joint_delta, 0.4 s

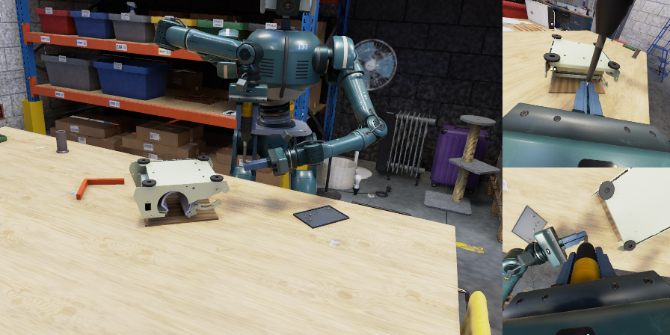R joints 106 34 -104 99 -78 84 63, 464 -129 265, 0 0 -100, -1 -100 0, 35. L joints 43 19 -67 80 -61 33 -77, 464 -118 133, 8 -97 -23, -100 -8 1, 2. Torso joints 416. Base. Camera 1680 -133 579, -94 2 -35, 0 100 6

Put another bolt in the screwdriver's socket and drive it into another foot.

R492498490501492485501465 L446474565471549538402499 T499 B500500500
